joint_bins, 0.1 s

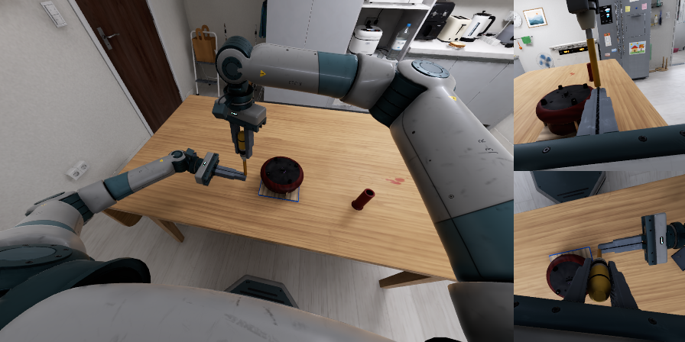R joints 95 -1 -84 94 -86 95 -65, 507 138 1048, 1 0 -100, 35 94 1, 29. L joints 28 54 -49 100 -37 54 -94, 508 149 909, 0 -99 -12, -100 0 0, 2. Torso joints 719. Base. Camera 130 18 1438, 61 12 -78, 20 -98 0

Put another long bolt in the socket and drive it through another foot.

128 128 128 128 128 128 128 39 128 128 128 128 128 128 128 0 128 128 128 128
